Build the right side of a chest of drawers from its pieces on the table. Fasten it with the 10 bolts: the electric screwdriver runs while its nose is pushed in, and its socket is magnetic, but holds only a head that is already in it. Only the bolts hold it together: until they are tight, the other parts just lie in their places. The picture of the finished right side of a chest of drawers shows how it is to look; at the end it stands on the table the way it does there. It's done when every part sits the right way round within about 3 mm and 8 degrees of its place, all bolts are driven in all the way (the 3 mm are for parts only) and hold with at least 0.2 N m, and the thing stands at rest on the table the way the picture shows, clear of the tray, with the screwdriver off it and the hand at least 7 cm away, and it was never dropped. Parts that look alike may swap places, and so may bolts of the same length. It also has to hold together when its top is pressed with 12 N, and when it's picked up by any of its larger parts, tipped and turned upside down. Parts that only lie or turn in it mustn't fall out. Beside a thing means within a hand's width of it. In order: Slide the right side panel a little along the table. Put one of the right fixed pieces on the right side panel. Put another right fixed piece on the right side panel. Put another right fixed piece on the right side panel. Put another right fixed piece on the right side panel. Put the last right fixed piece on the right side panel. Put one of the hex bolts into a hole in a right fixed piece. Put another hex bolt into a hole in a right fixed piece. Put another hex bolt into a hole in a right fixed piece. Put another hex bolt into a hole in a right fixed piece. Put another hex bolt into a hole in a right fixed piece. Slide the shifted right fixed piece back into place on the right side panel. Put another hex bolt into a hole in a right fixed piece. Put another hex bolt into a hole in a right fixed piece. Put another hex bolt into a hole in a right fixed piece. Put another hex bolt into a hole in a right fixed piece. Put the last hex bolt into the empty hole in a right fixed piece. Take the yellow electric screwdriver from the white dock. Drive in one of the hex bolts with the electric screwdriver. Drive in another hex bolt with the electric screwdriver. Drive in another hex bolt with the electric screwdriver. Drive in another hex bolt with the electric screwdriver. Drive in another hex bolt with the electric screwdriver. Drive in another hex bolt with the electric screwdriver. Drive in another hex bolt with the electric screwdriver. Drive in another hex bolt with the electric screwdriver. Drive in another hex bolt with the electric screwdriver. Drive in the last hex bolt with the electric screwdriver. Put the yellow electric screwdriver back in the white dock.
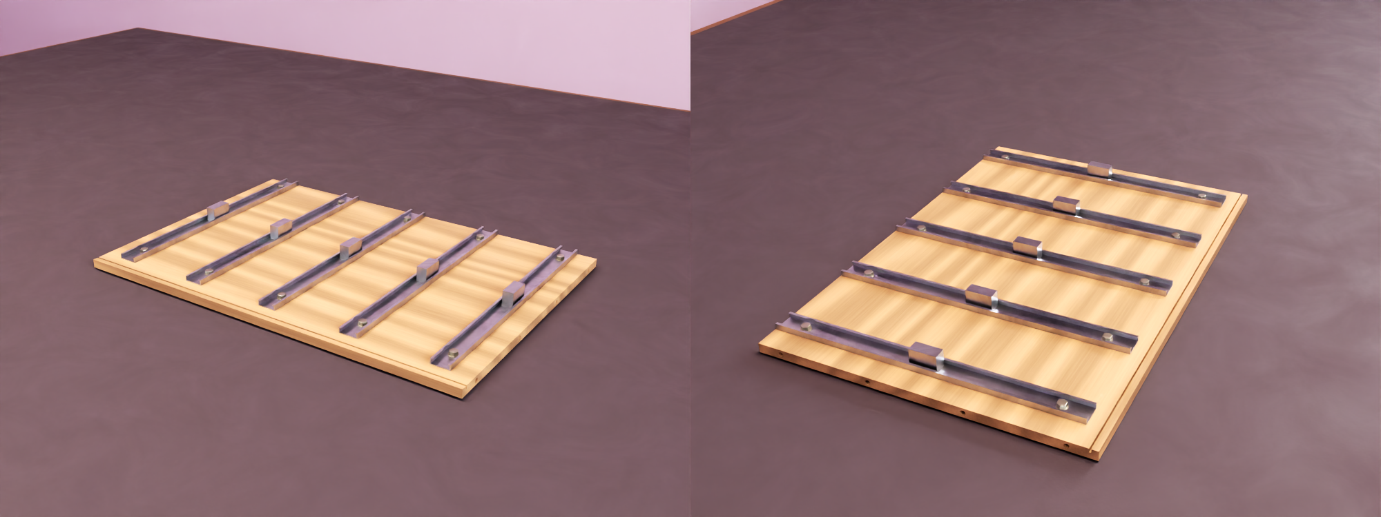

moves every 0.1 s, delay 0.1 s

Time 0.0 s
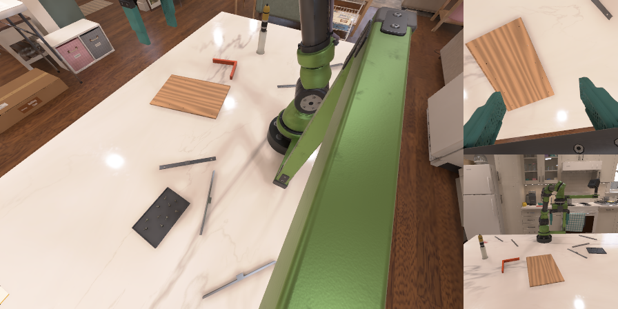C560 R453554372500600500452500412094e528506352

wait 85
R499501501500500500468
R497504504500499501500
R493510509501499502500
R489516515501498502500
R485523521502497503500
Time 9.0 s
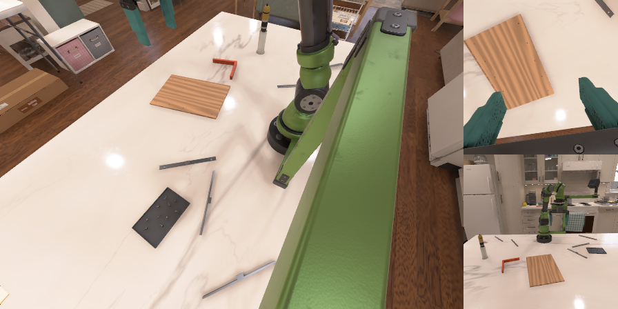C560 R451557375498600501453500412079e526507353

R481529525502496504500
R479534527502496505500
R478536528502496505500
R478536527502496505500
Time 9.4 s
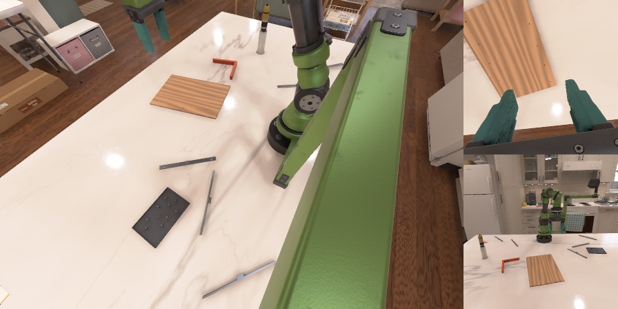C560 R444568384493600503457500410062e521509357

R478536526503496505500
R479537525503496505500
R479539524502497504500
R480540524501497504500
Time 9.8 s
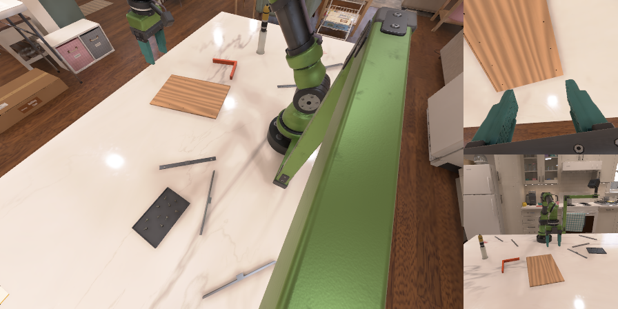C560 R435583395487599506463500407062e514515363

R481540525501496505500
R482540524502496505500
R482539522502497504500
R484537519502497504500
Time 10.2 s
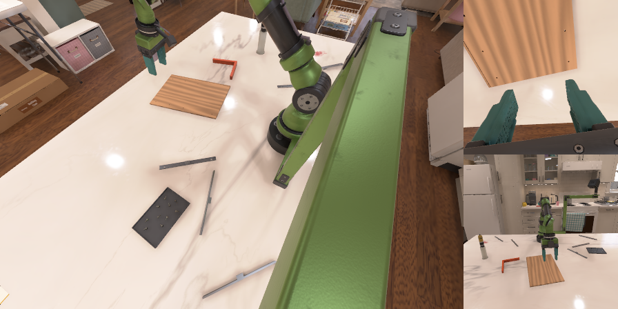C560 R426603407480598507468500405062e504527372

R486533515501497504500
R490527511501498503500
R493519507
R496511504500499501500
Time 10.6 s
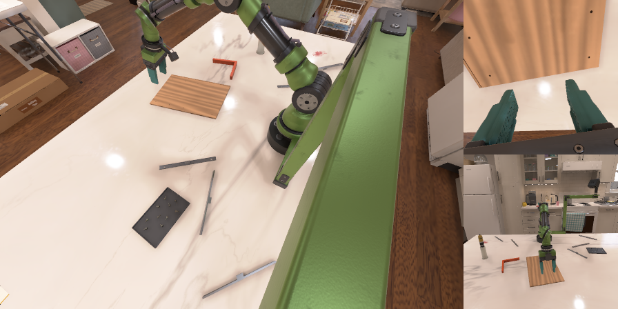C560 R421616413476597508471500404062e500535376

R499504502
R500501501
hold
hold
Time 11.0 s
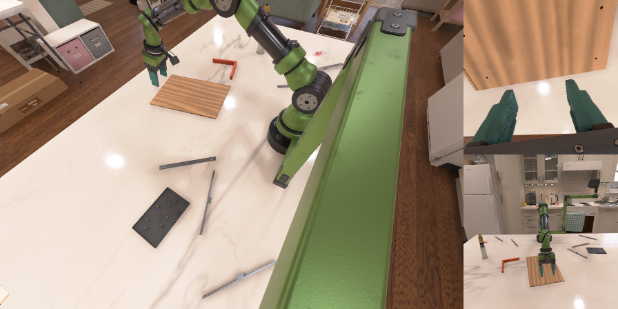C560 R420618413475597507472500404062e500535377

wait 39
R498502501
R496505502
R491509504
R485513506
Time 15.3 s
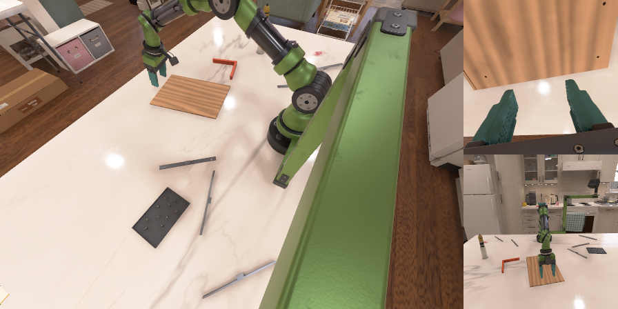C560 R419619414475597507472500404062e499537377

R484516507
R485517507
R490516504
R496514500
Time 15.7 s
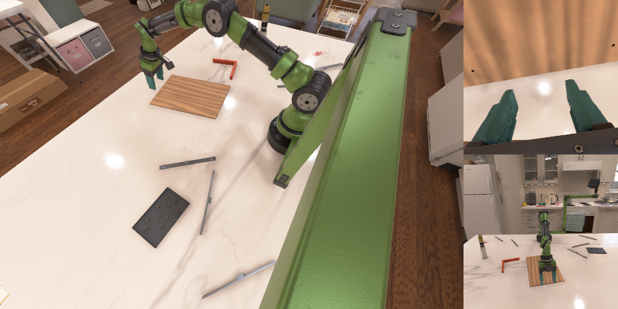C560 R413626417476597507472500404062e493549379

R501510499
R505507498
R509503497
R512501496
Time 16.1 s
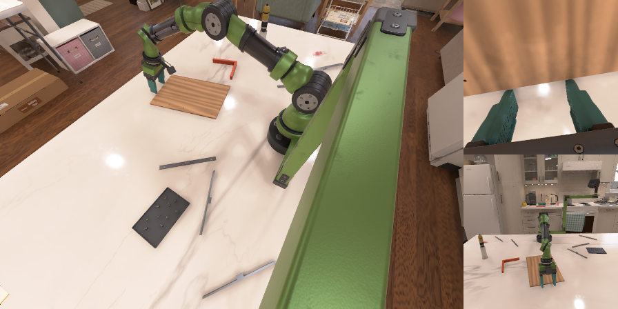C560 R414630416475597507472500404062e493549379

R515501495
R518502495
R519502495500501499500
R519503495
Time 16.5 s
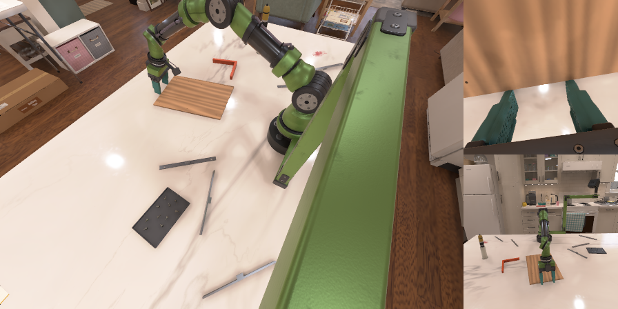C560 R420629414474596508472500404062e497540379

R518503495
R516503496
R514502496
R511503497
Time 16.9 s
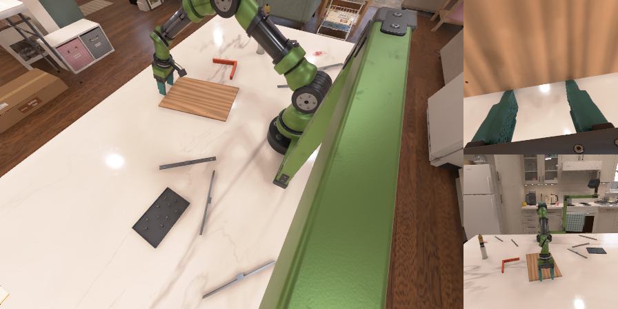C560 R425629413474596508471501404062e500535378

R508503498
hold
hold
R501502500
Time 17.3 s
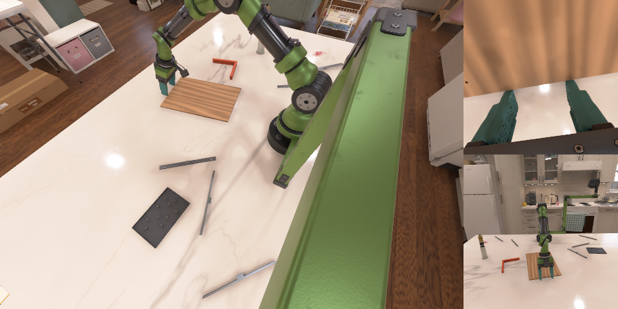C560 R427629412474596508471500404062e501534378

R500502500
R499501501
hold
R499500500
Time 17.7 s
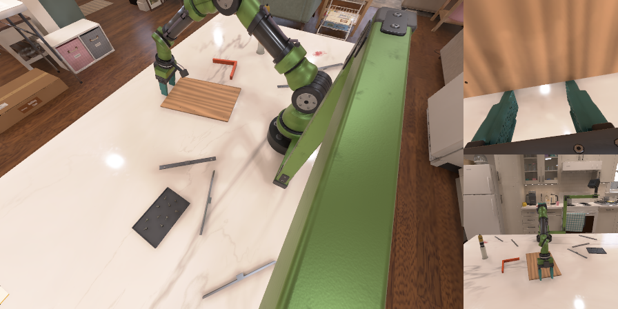C560 R426629413475596508471501404062e501535378

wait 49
R500500500500500500478
R500498500
R499495500
R500489499
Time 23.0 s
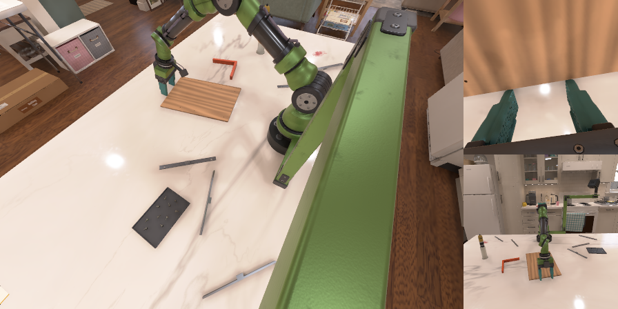C560 R426628412475597508471500404057e501535378

R501484497500501500500
R504480490499504499500
R507479481499507498500
R510480472499510497500
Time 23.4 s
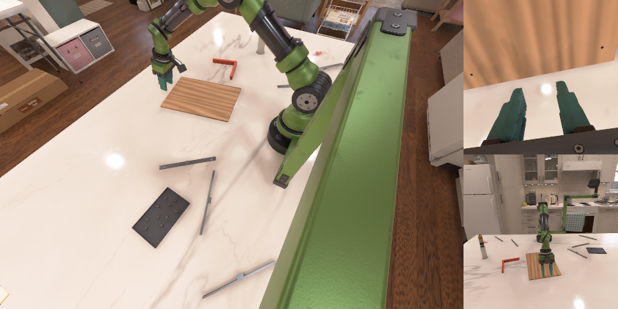C560 R427622409476597508468500405040e502531376

R512482462499513496500
R513485456498514496500
R513487454498515496500
R514488453497516496500
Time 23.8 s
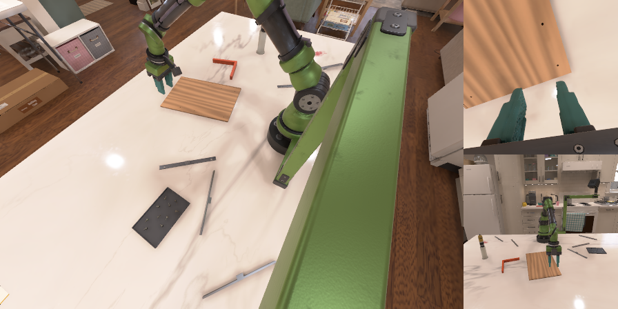C560 R432615393483598510450500413040e505522364

R516488451497516496500
R518490451497516496500
R519492451497516496500
R519496452497516497500
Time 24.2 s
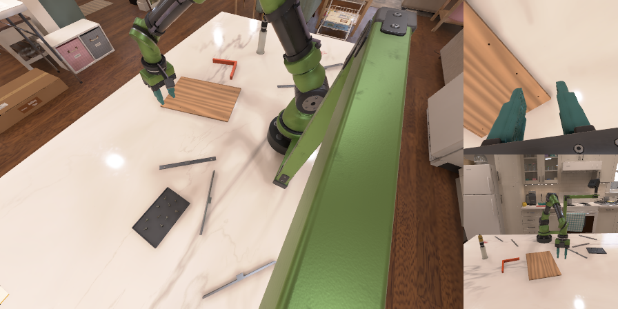C560 R439610372490599509431500427040e510516352

R518500453497516497500
R517503453497516497500
R518503452496516497500
R519502452496516498500
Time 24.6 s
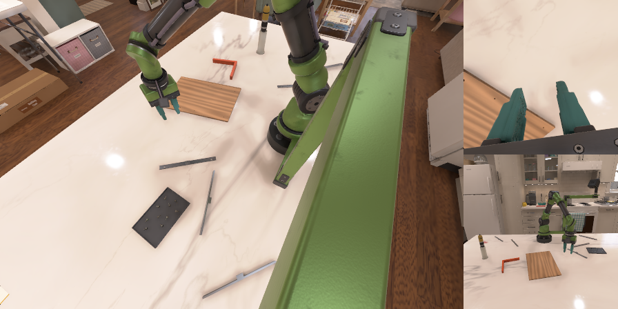C560 R447610352496600507416500446040e515512343

R520502453497516499500
R520504454497516499500
R518507456497516499500
R516509461497514499500
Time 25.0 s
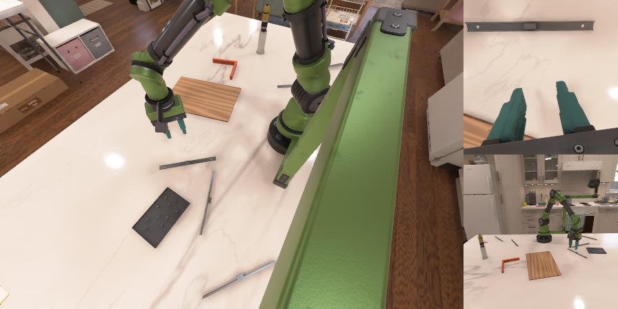C560 R456612330499600502405499470040e520510335

R513510468498510499500
R509510479499507499500
R506508489
R502505496499501500500
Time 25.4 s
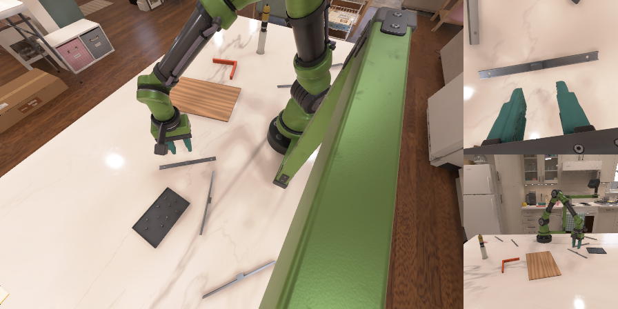C560 R460616320500600501402500481040e520510332

hold
hold
hold
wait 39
R501502499
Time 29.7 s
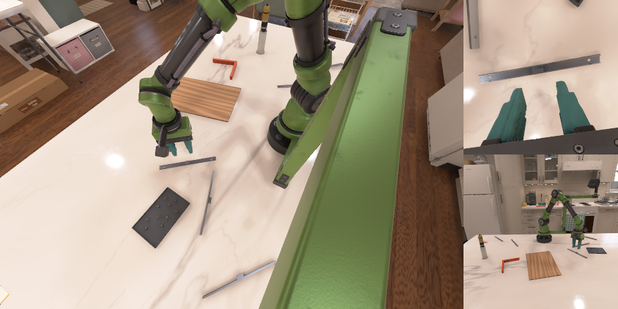C560 R460616320500600500402500481040e520510331

R502505498
R502511495
R502516492
R502519491
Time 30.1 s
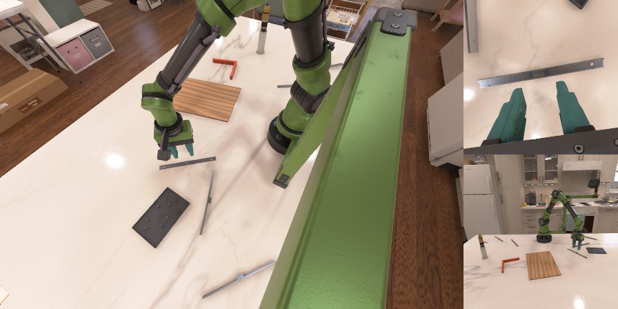C560 R461620318500600500402500481040e519511331

R501519491
R501517493
R501515496
R501511498
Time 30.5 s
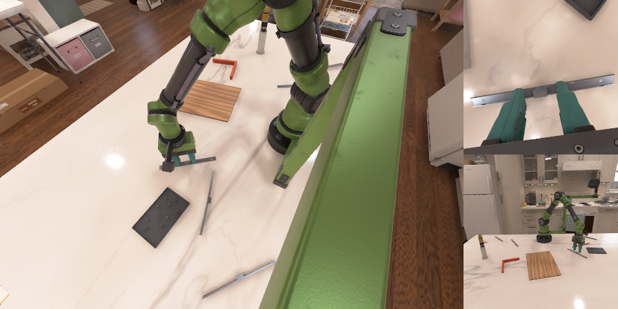C560 R462628315500600500402500481040e514515327

R500506499
hold
hold
R500500500500500500460
hold
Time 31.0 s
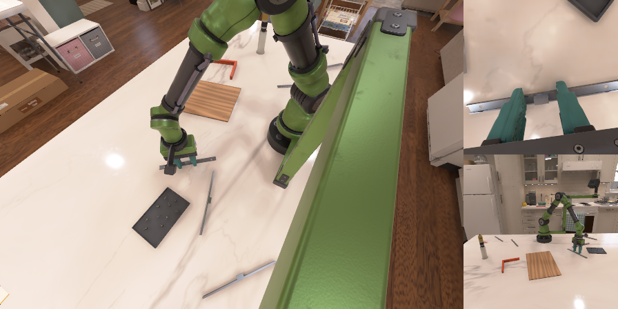C560 R462630315500600500402500481040e513515327

hold
hold
hold
hold
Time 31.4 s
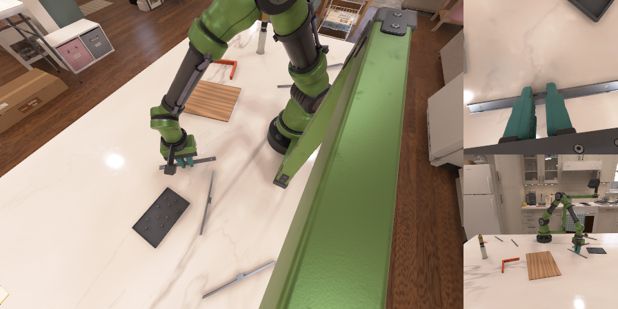C560 R462630315500600500402500481017e513515327

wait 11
R500498500
R500495500
R500489502
R500484505500498500500
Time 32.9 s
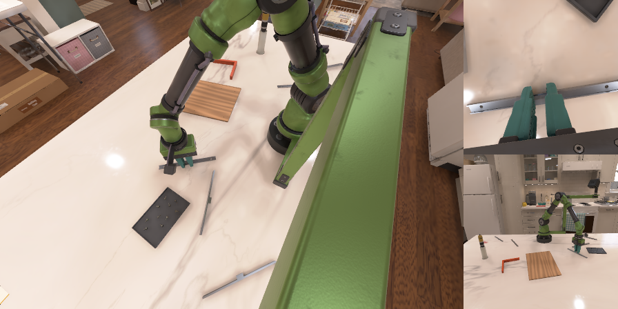C560 R462628315500600500402500481017e515514327

R500481513500495500500
R502480522500492500500
R503482533500488500500
R504485542501485500500
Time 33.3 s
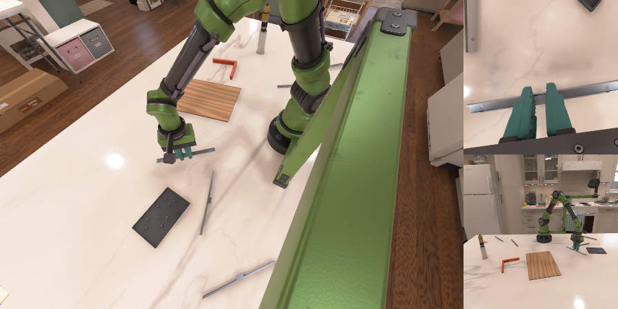C560 R462621320500600500403500474017e518511331

R505488547501482500500
R507491549500481499500
R506493550500481499500
R505495550500481500500
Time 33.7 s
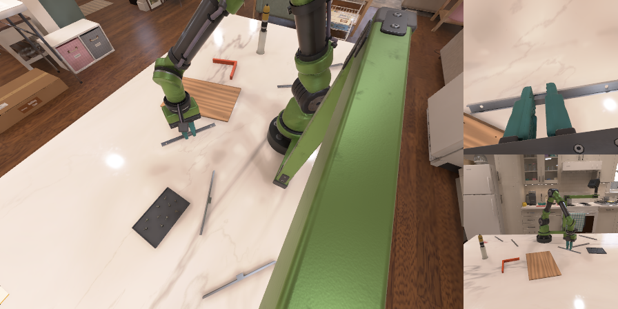C560 R465615342500600500415500448017e524507342

R504495550501481500500
R503496549501481500500
R503498550500481500500
R503502551500481500500
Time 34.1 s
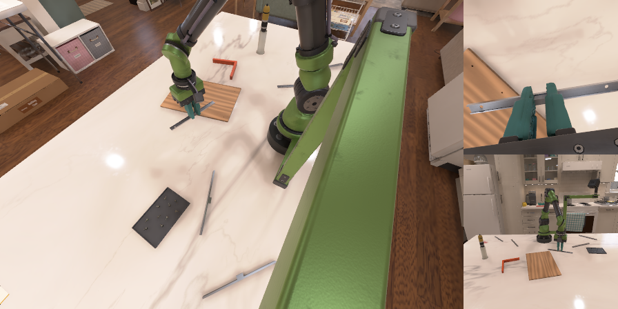C560 R466614363500600500432500426017e524507350

R503503551501481500500
R502503550501481500500
R503506546500482500500
R503510541500484500500
